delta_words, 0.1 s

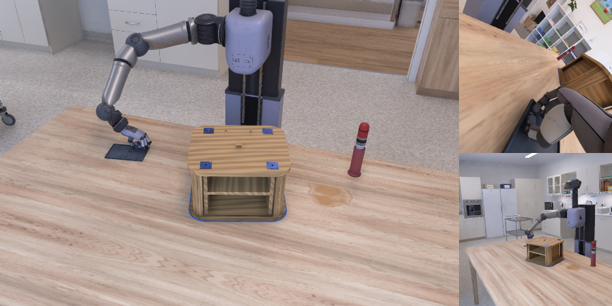R -336 911 1372, 10 99 -2, 98 -11 -14, 3, tips 15 28 90, 15 51 92, 6 36 62, -8 34 55. Base. Camera 912, 0 56 83, 100 -1 0

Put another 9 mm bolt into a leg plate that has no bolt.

R down 2 open 1t500499501i500500500m500500500r500500500 B500500500
